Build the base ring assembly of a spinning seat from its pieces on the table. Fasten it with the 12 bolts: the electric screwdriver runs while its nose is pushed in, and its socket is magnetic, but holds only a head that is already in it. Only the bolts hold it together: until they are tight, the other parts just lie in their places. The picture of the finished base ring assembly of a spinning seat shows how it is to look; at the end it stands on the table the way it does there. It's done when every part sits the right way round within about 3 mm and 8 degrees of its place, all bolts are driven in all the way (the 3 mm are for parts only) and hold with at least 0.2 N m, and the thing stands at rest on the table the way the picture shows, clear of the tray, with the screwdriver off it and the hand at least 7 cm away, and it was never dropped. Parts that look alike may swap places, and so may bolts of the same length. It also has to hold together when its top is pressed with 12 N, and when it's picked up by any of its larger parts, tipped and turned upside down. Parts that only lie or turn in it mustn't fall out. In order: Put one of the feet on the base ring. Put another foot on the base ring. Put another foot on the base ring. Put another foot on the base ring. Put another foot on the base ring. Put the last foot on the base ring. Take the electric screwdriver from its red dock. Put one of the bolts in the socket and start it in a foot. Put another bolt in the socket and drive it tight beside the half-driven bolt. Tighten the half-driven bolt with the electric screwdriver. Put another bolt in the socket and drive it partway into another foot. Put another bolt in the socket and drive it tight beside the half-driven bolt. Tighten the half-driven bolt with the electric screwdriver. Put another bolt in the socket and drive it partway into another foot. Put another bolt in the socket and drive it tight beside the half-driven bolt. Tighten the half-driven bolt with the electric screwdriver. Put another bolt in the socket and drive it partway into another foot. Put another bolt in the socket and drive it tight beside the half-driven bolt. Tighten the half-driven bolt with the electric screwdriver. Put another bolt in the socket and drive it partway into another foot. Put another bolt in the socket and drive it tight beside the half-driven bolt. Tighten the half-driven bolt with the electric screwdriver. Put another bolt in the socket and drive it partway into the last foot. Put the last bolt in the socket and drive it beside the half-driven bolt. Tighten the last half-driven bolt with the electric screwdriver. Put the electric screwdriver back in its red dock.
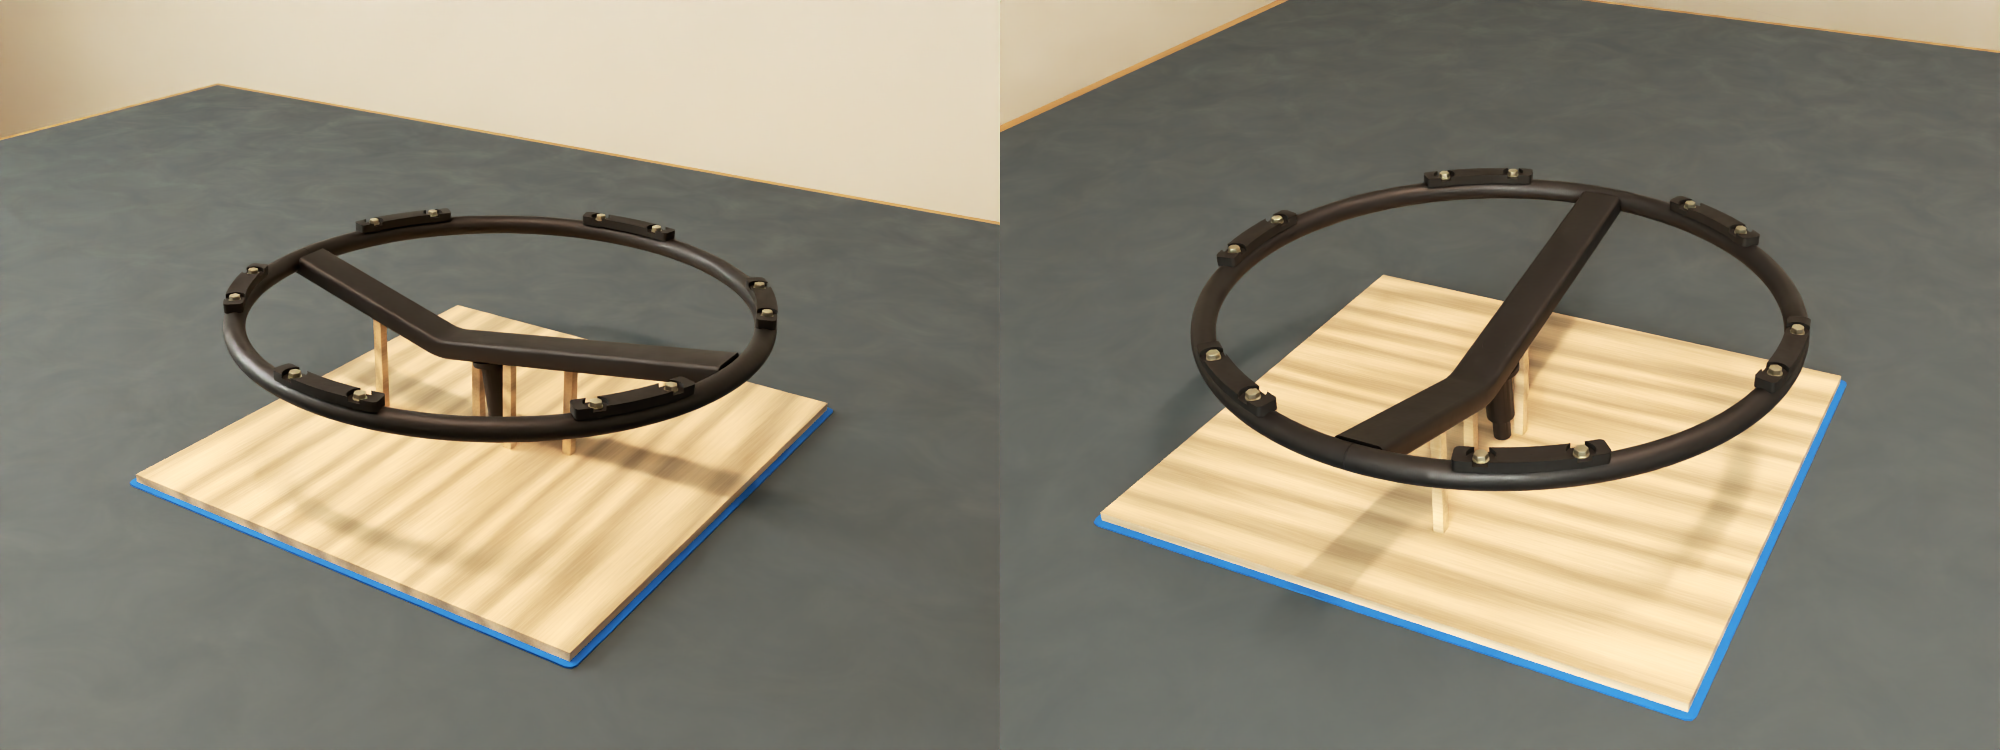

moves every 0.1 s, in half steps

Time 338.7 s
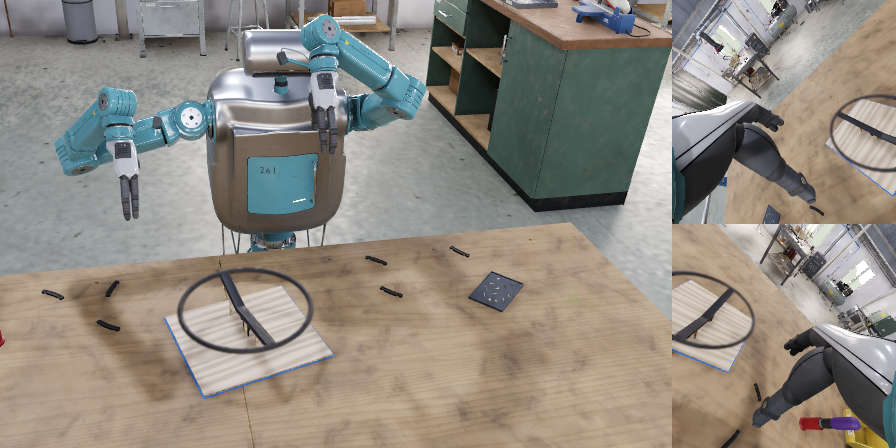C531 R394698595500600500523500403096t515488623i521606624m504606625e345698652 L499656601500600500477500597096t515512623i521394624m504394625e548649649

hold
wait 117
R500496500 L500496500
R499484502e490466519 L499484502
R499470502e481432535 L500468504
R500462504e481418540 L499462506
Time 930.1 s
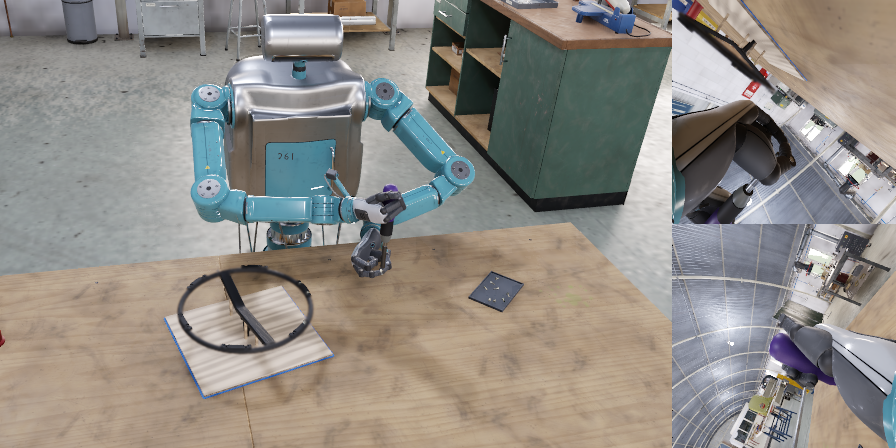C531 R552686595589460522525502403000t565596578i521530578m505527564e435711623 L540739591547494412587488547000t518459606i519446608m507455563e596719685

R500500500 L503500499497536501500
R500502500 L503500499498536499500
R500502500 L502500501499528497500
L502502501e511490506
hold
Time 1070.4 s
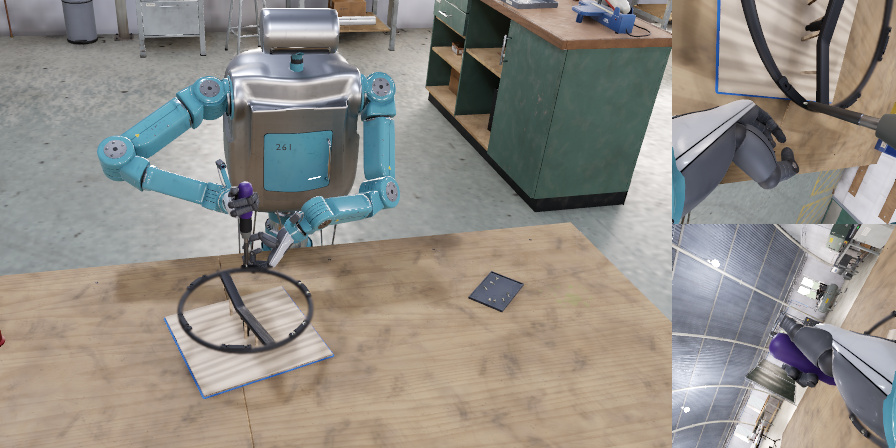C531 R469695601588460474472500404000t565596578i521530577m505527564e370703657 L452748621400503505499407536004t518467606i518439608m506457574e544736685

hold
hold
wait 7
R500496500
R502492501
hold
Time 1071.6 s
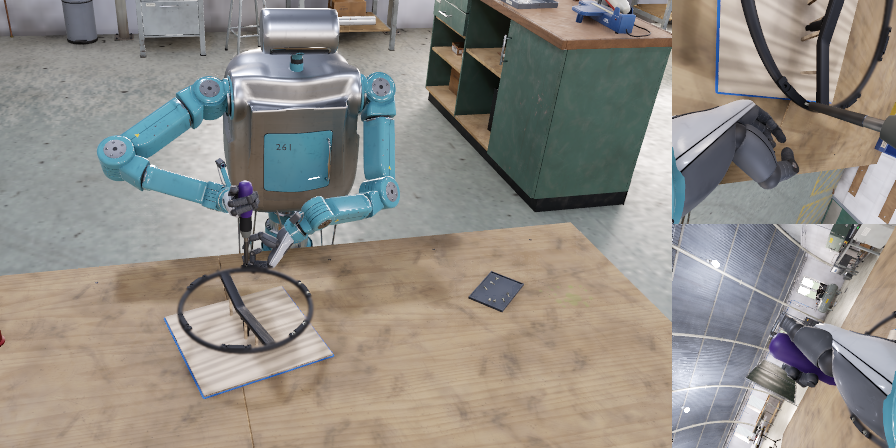C531 R469694601588460474472500404000t565596578i521530577m505527564e369703657 L452748621400503505499407536004t518467606i518439608m506457574e544736685

hold
hold
hold
hold
hold
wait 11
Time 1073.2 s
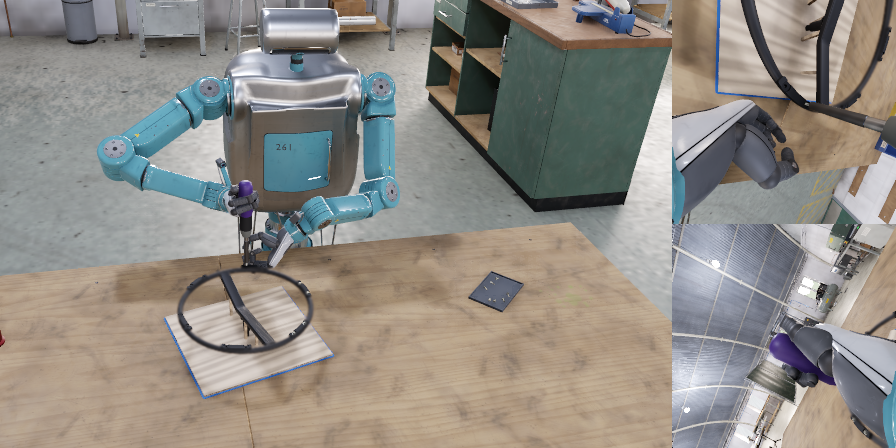C531 R469694601588460474472500404000t565596578i521530577m505527564e370703657 L452748621400503505499407536004t518467606i518439608m506457574e544736685

hold
R498500499
hold
R498502499
hold
R500502500
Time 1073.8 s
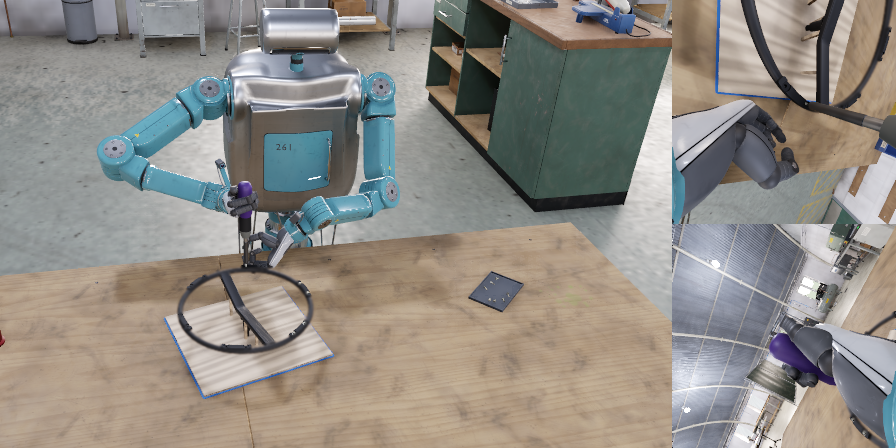C531 R469695601588460474472500404000t565596578i521530577m505527564e369703657 L452748621400503505499407536004t518467606i518439608m506457574e544736685

R499502502
R500502500
R500502500
R502504501
hold
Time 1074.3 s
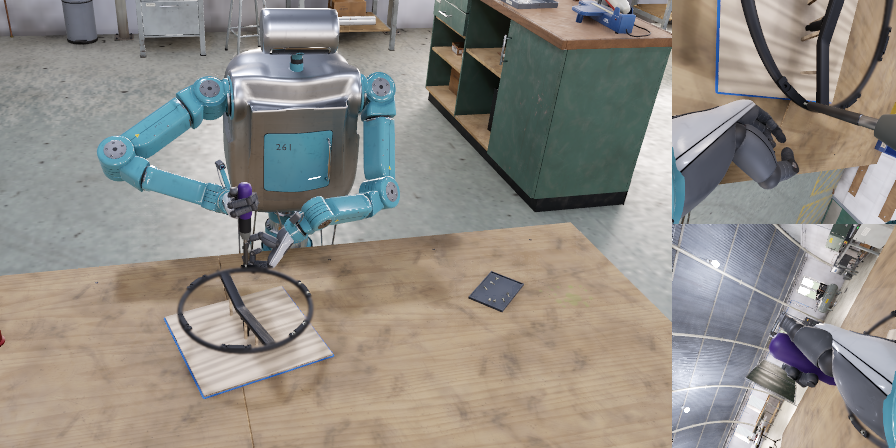C531 R469696601588460474472500404000t565596578i521530577m505527564e369703657 L452748621400503505499407536004t518467606i518439608m506457574e544736685

R500502500
R499504502
R500504500
R500504500
hold
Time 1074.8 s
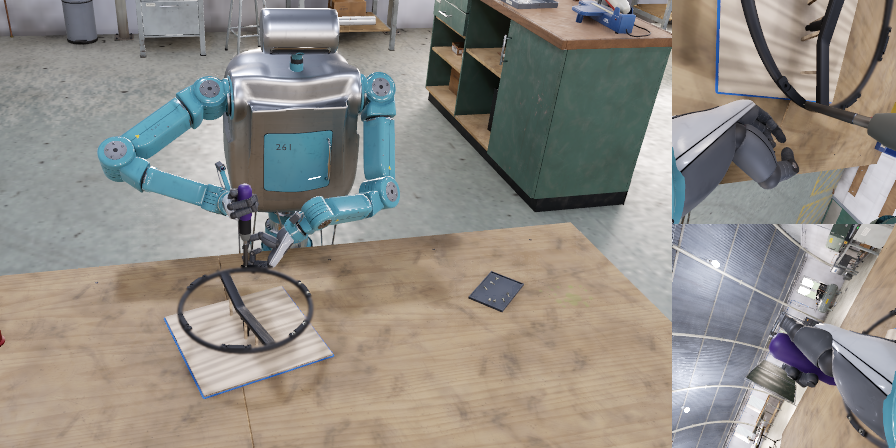C531 R469697601588460474472500404000t565596578i521530577m505527564e370703657 L452748621400503505499407537004t518467606i518439608m506457574e544736685

R500498500
hold
hold
hold
hold
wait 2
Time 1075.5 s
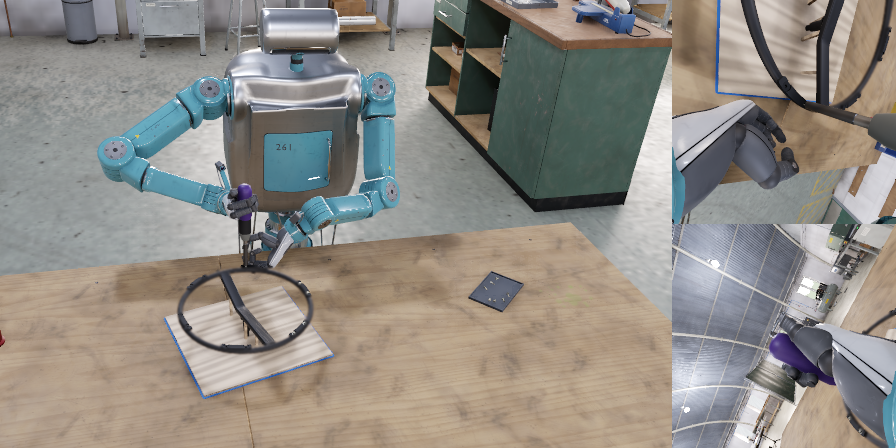C531 R469697601588460474472500404000t565596578i521530577m505527564e369703657 L452748621400503505499407536004t518467606i518439608m506457574e544737685

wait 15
R500498500
R500496500
hold
R500498500
R500500500
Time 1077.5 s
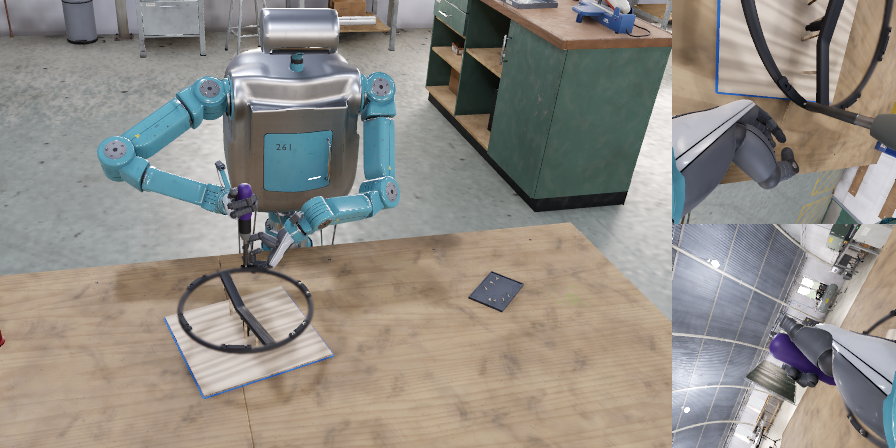C531 R469696601588460474472500404000t565596578i521530577m505527564e369703657 L452748621400503505499407536004t518467606i518439608m506457574e544736685

R500502500
R500502500
R500502500
hold
hold
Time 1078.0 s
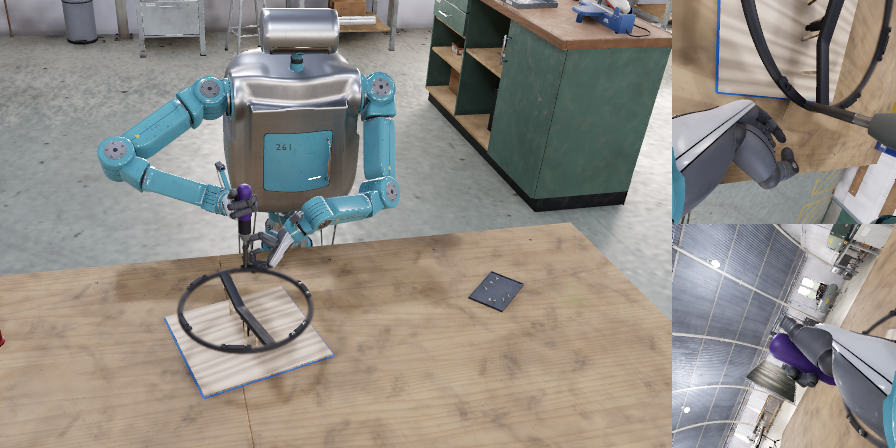C531 R469697601588460474472500404000t565596578i521530577m505527564e369703657 L452748621400503505499407537004t518467606i518439608m506457574e544736685

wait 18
R500500500
R503500499
R505500498
R504500500
hold
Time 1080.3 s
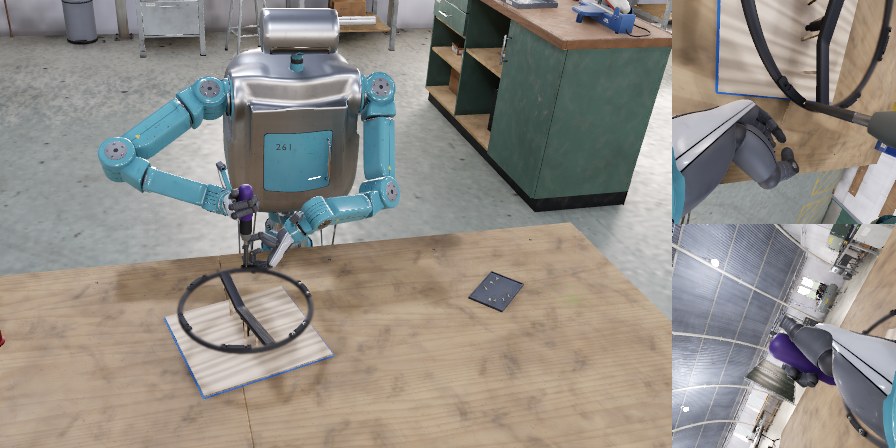C531 R470697601588461474472500404000t566596578i521530577m505527564e370704657 L452748621400503505499407537004t518467606i518439608m506457574e544736685

R502500501
hold
R499498502
R497498501
hold
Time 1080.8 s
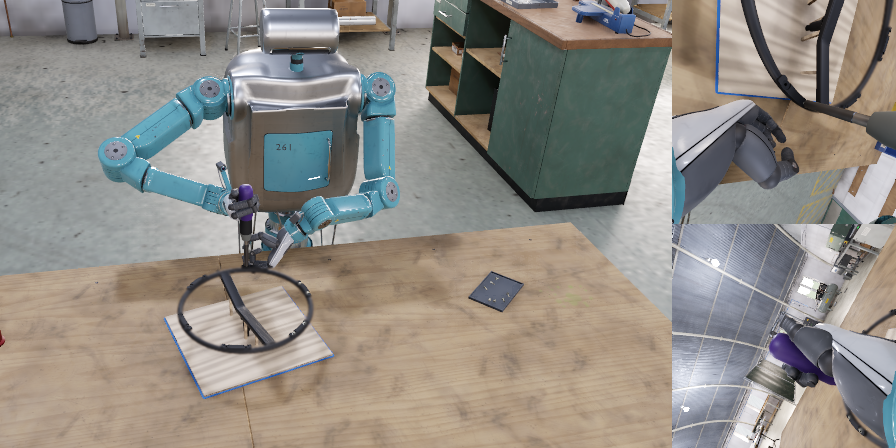C531 R470697601588461474472500404000t565596578i521530577m505527564e370704657 L452748621400503505499407536004t518467606i518439608m506457574e544737685

R498500499
hold
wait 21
R498502499501500498500
R497504501
R499508502
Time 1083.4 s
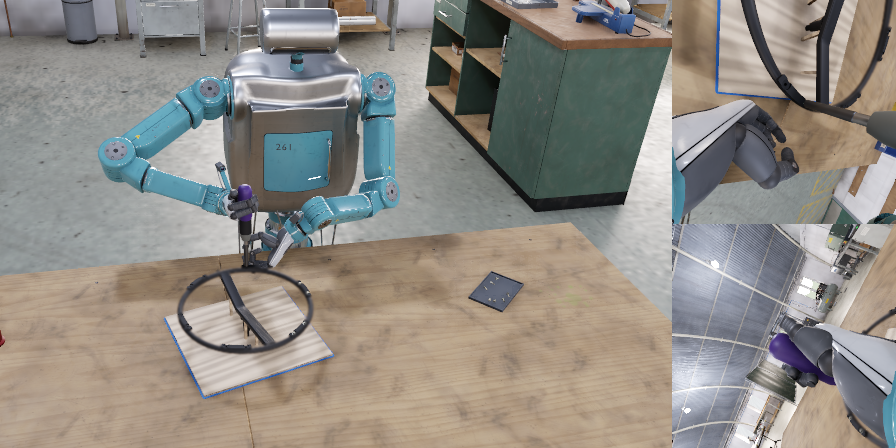C531 R469697601588460474472500404000t566596578i521530577m505527564e370704657 L452748621400503505499407537004t518467606i518439608m506457574e544736685

R502510501
hold
R500508500501500498500
hold
hold
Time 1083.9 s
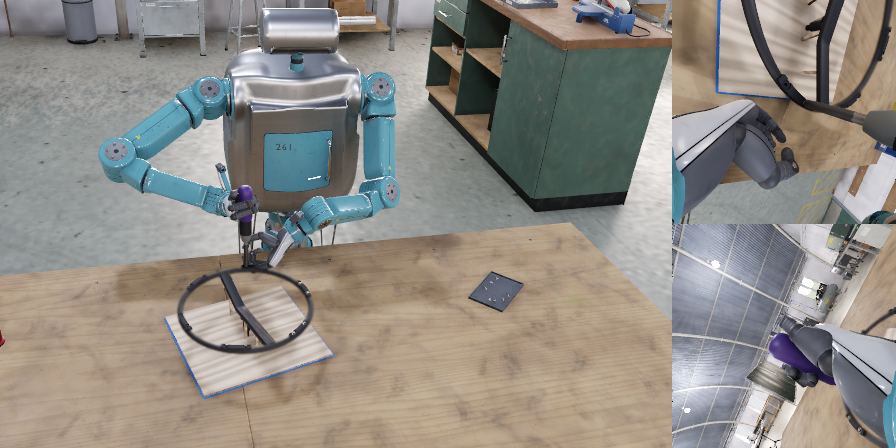C531 R469698601588460474472500404000t566596578i521530577m505527564e370704657 L452748621400503505499407537004t518467606i518439608m506457574e544736685

hold
hold
R498508499
hold
hold
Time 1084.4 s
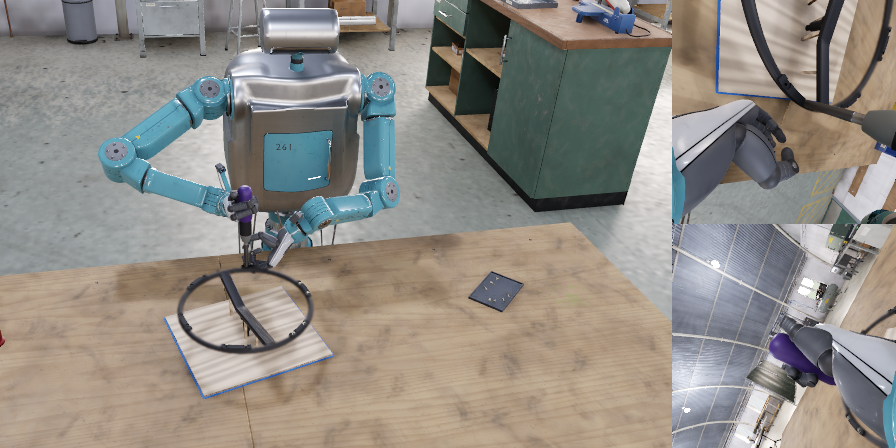C531 R469698601588460474472500404000t566596578i521530577m505527564e370704657 L452748621400503505499407537004t518467606i518439608m506457574e544736685

hold
R500506500
hold
hold
hold
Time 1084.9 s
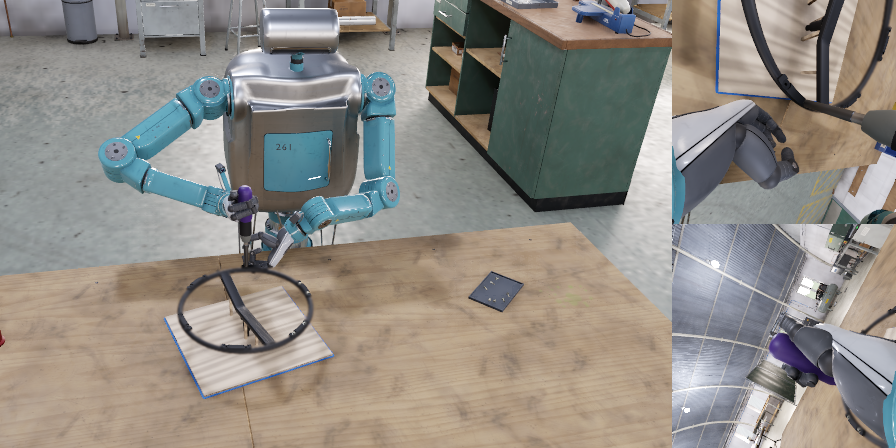C531 R469698601588460474472500404000t566596578i521530577m505527564e370704657 L452748621400503505499407537004t518467606i518439608m506457574e544736685

hold
hold
R500504500
R500502500
R498498499
